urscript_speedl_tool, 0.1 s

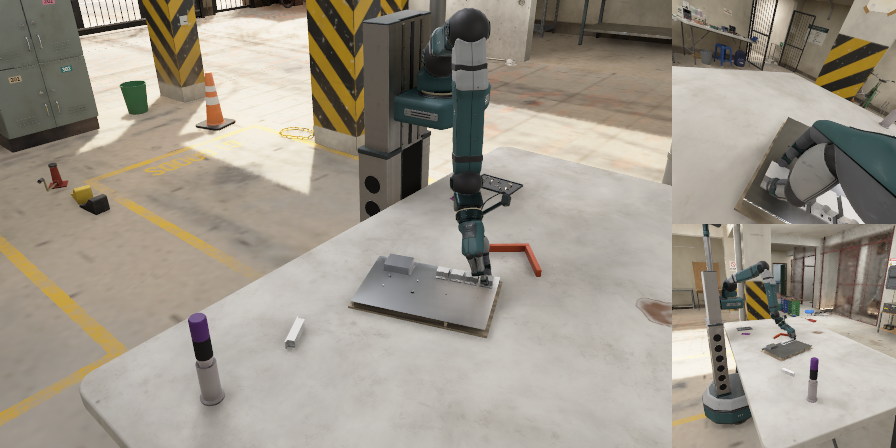R 328 775 1134, 32 93 -17, -42 -2 -91, 6, tips 16 31 124, 16 60 125, 7 44 65. Base. Camera 815, -2 48 88, 100 4 0

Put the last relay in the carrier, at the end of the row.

speedl(in_tool([0.000, 0.000, 0.000, 0.00, 0.00, 0.00]), a=5)
rq_move(255)
set_thumb([0.004, -0.012, 0.000])
set_index([-0.002, 0.018, 0.007])
set_middle([0.000, 0.000, 0.000])
set_base([0.000, 0.000, 0.00])
